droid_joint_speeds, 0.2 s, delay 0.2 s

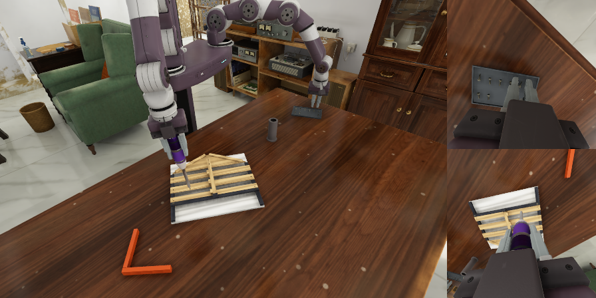R joints 50 23 28 93 9 33 -8, 338 -482 992, 9 3 -100, -75 -66 -8, 35. L joints 13 74 9 63 -18 35 104, 536 335 800, -3 16 -99, 98 21 1, 14. Torso joints 776. Base. Camera 753 -846 1423, -44 64 -63, 84 53 -5

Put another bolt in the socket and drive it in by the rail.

[0.06, 0.13, 0.07, -0.04, -0.11, -0.16, 0.09, 1.00, 0.00, 0.01, 0.00, -0.01, 0.00, 0.00, -0.01, 0.85, 0.000, 0.000, 0.000, 0.00]
